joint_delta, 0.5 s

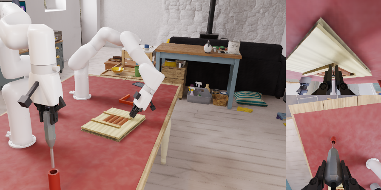R joints -14 -5 -24 105 -2 79 59, 415 -618 327, 0 0 -100, -99 11 0, 33. L joints -3 43 30 92 8 68 56, 520 53 63, -45 -31 -84, 60 -80 -3, 6. Camera 899 -1329 713, -22 91 -35, 97 25 4

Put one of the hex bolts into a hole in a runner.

R500500500498500502500487 L501504499500499496499494
